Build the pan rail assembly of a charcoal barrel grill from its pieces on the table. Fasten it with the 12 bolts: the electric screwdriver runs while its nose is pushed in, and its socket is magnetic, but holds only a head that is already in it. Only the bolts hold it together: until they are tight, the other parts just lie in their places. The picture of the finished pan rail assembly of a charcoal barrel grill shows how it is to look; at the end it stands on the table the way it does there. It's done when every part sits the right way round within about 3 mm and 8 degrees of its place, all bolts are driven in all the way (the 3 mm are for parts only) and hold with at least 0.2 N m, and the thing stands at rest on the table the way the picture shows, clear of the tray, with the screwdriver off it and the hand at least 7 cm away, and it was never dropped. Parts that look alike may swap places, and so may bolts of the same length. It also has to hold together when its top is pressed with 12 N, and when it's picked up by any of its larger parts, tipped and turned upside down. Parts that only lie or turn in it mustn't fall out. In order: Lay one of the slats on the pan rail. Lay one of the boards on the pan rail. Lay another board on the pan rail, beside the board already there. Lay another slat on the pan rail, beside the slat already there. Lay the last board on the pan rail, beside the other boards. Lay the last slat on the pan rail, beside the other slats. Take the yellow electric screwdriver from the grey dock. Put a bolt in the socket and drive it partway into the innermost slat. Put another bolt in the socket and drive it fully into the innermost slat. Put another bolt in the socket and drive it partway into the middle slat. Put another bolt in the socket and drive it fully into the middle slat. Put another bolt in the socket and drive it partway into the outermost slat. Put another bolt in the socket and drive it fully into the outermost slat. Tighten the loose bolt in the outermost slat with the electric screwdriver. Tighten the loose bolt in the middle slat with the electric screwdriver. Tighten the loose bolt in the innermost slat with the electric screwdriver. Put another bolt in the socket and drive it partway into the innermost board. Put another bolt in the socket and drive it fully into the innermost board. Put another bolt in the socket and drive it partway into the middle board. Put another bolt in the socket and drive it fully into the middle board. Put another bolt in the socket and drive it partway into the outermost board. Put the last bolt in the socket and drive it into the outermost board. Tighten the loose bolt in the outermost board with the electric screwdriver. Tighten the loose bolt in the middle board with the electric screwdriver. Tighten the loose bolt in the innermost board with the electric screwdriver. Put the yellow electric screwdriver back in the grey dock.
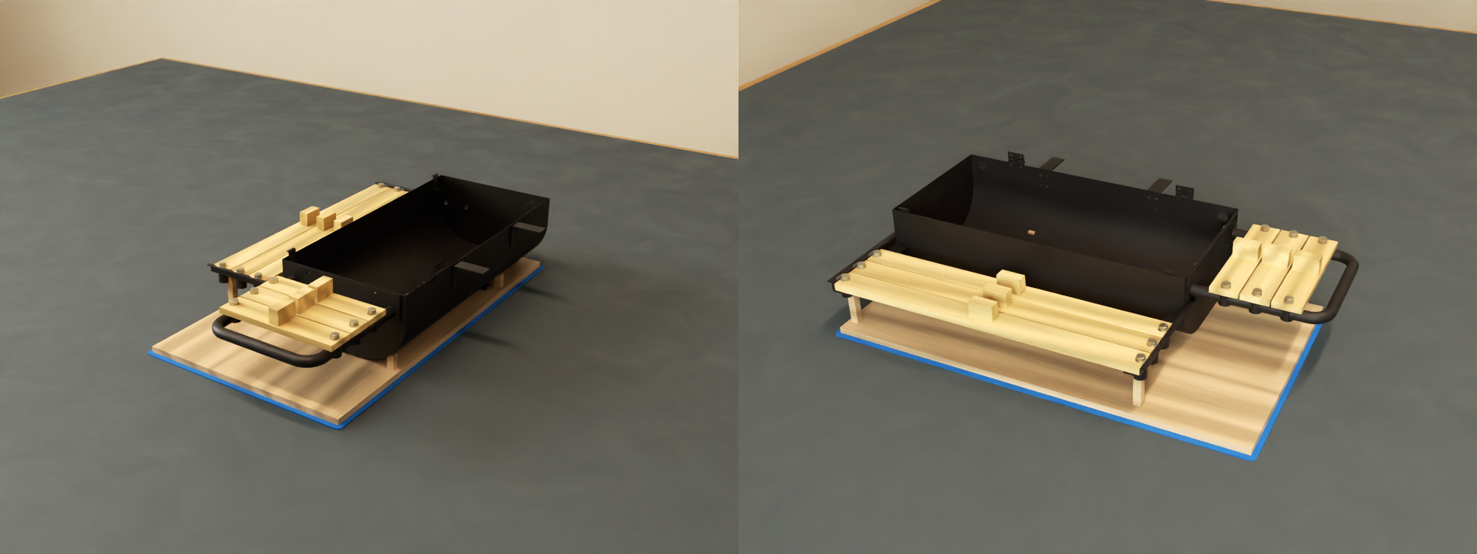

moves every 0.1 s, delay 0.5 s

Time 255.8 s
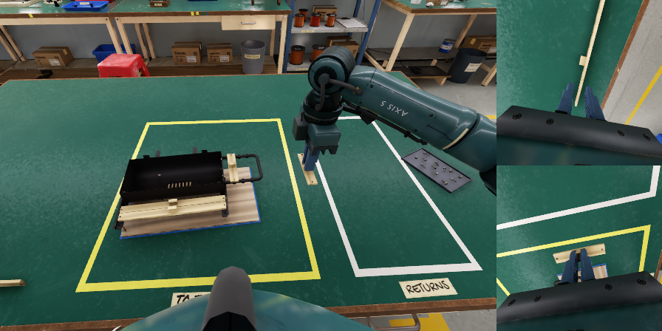C545 R534597348499600498510498400007e596559306 L356611289500600498507498400021e370544217

R465509512501498501500
R478515508
R492517504
R499515501
hold
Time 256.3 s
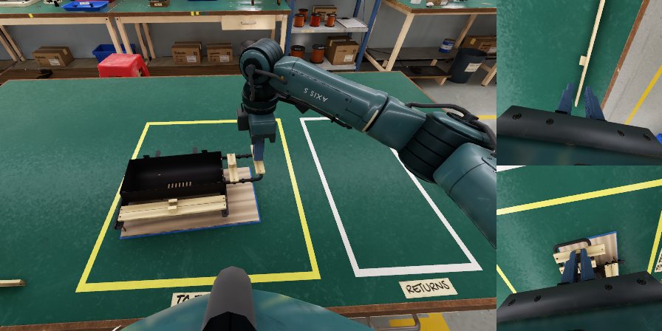C545 R506597355499600498513498401007e570557315 L356611289500600498507498400021e370544217

R500503499
hold
R500500500
hold
hold
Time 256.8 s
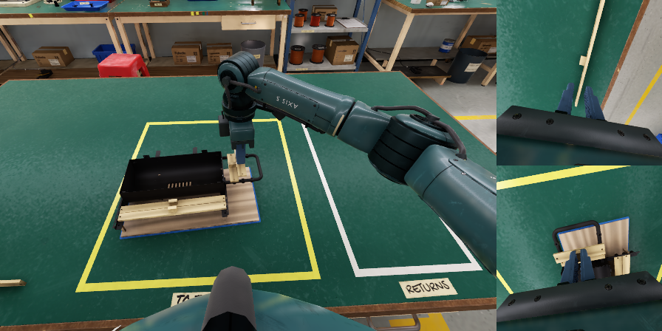C545 R498604358498600499514499401007e559558316 L356611289500600498507498400021e370544217

R500500500500500499500
hold
hold
hold
hold
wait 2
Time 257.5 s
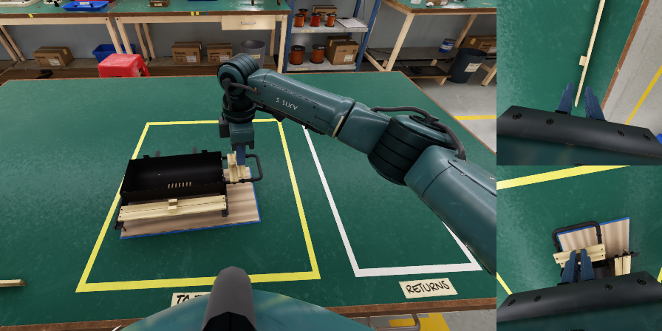C545 R498604357499600499514499401007e559558316 L356611289500600498507498400021e370544217

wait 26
R501502499
R502504499
R501505500
R500504500
hold
R500502499
hold
R500502500
R500502500
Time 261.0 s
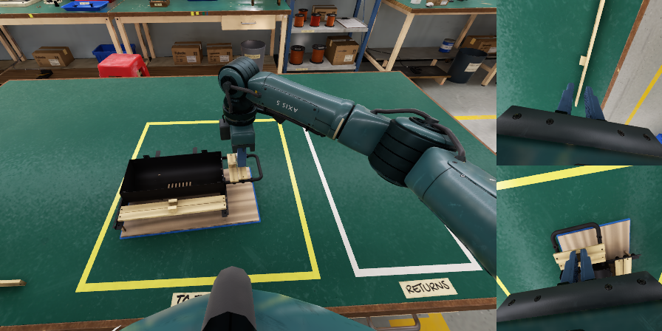C545 R498606357499600499514499401007e560559315 L356611289500600498507498400021e370544217

R500502500
R500502500
R500502500
R500503500
R500500500
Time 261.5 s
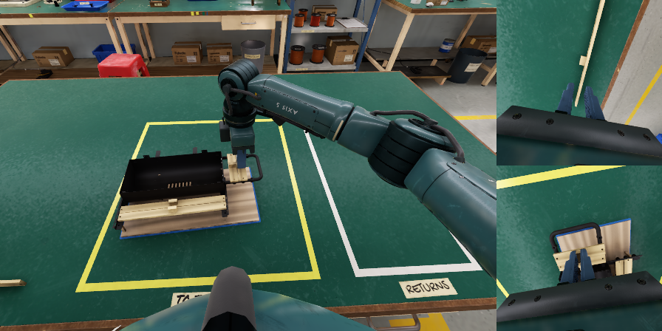C545 R499607357499600499514499401007e560559315 L356611289500600498507498400021e370544217

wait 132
R500500500500500500514
R500500500500500500510
hold
hold
R500499500
R500493500
R501485500
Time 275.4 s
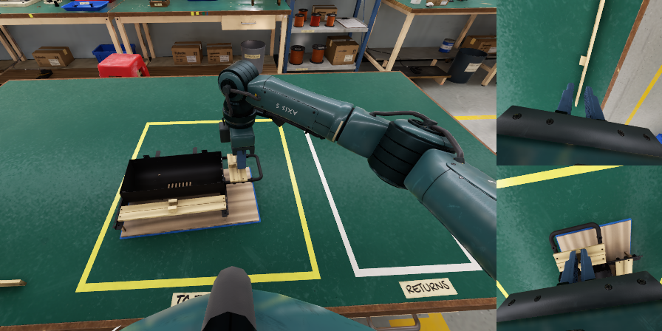C545 R498607357499600499514499401012e560560315 L356611289500600498507498400021e370544217

R509480496
R518480490
R531485484
R540491480
R544495478
R545496479e548499487
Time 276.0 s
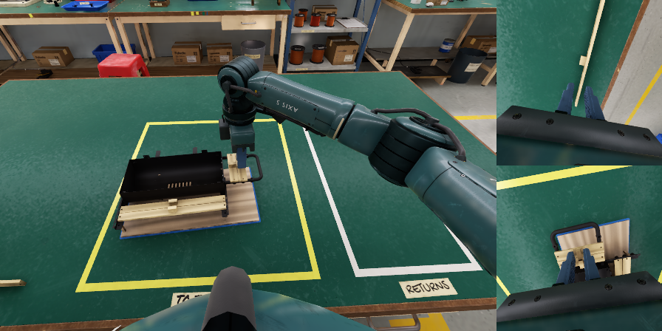C545 R499604357499600499514499401017e560558316 L356611289500600498507498400021e370544217

R545495479499500500500e548492485
R545495479
R545495478
R545495478 L500501500
R545495478 L499505498
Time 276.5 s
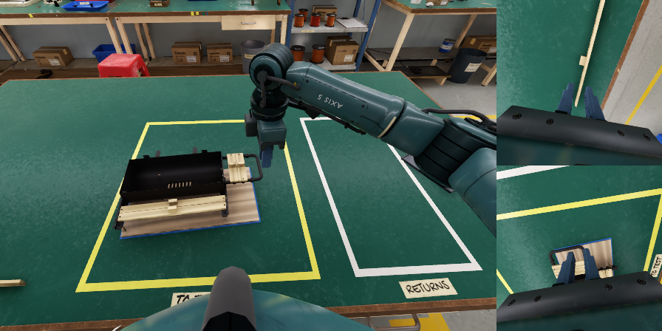C545 R515597349499600499514500401017e578558313 L356611289500600498507498400021e370544217

R544495479 L498511497
R544494479 L498517495
R545492479 L499519495500499500500
R543493479 L499517497
R539494481 L500514499
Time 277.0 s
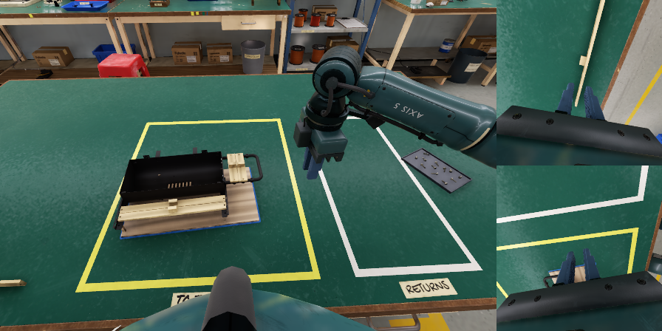C545 R538595338498600499514499401017e602556304 L356611289500600498507498400021e370544217

R530496486 L500512500
R520498490 L499511500
R510500495 L499507500
R504500498
hold
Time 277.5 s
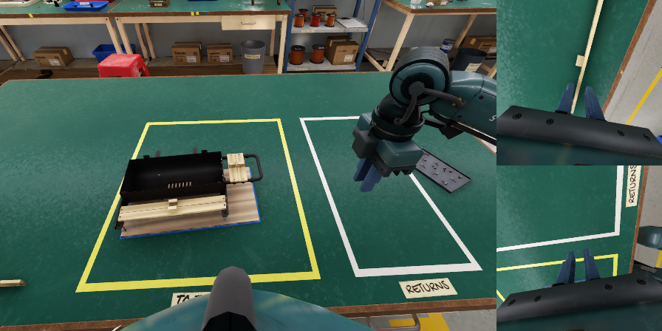C545 R561591328498600499514499401017e622553287 L356619288500600498508498400021e370543217

L500500500500500500479
hold
hold
hold
hold
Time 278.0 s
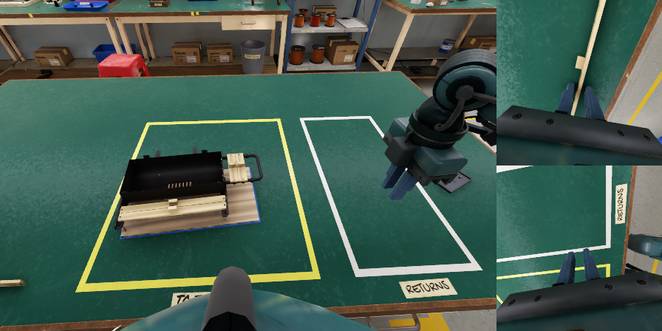C545 R571590323498600499514499401017e628550277 L355623288500600498508498400021e370543219

hold
hold
hold
hold
hold
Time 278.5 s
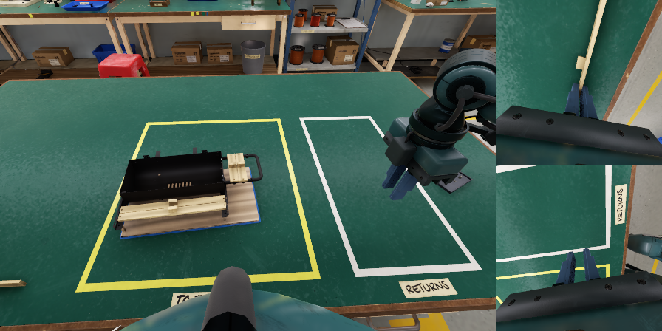C545 R571590323498600498514499401017e628550278 L355623288500600498508498400004e370543219

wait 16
R499499501500498501517 L500496500
R496498501500495502500 L500488500
R493496502501490503500 L500478501
R489495502502484505500 L501468501
R485493503502478507500 L506463503500502499500
R482492504502473509500 L516464507501505498500e501504497
R481490505503471510500e498498504 L528470511501509496500
R481490505504471511500 L539478515501512494500
R481490504505471510500 L547485518502515492500
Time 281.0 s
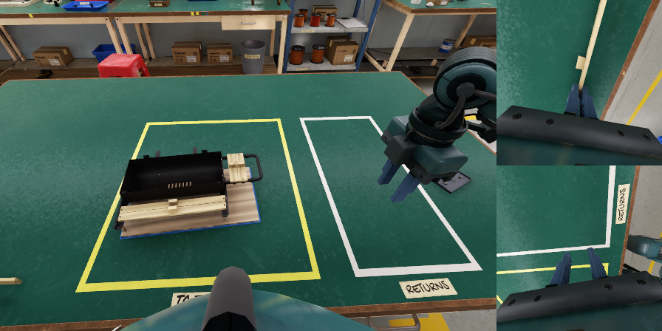C545 R569589324496600499522500402034e628550278 L355618288500600498507498400004e370543217

R480490504507471510500 L550488518502516492500
R480489504508471510500 L550489518503515492500
R481489503509471511500 L550489518503515492500
R481490503509471511500 L550489519503515492500
R481489504510472510500 L550488520503515492500
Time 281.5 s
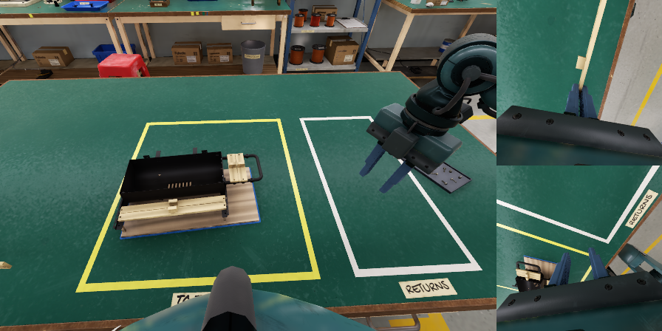C545 R560585326481598498562511423034e627550280 L366602292505600500496500400004e370543217

R480489505512473510500 L550488521504515492500
R481489505513473511500 L550489520505515492500
R481489504514473511500 L550489519505515492500
R481488504515474511500 L550489518505515492500
R481489504516475511500 L550489517506515492500e505491530
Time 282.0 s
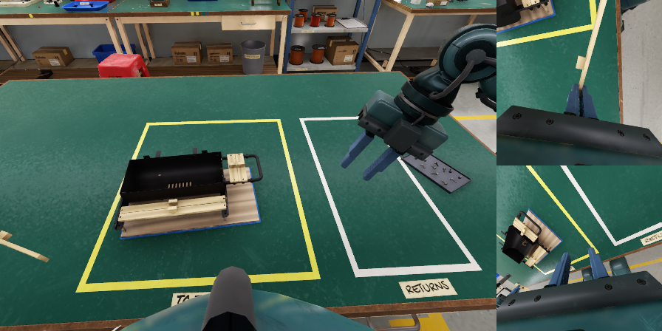C545 R550580328463593497588534467034e625552282 L392596302518598502469507405004e369541226

R481489504517475511500 L550489518507514492500
R481489504517476511500 L549488518507514493500
R480490504518477511500 L549489519507514493500e510493533
R480489505520478511500 L550487520508514492500
R481488504521478511500 L550487519508513492500
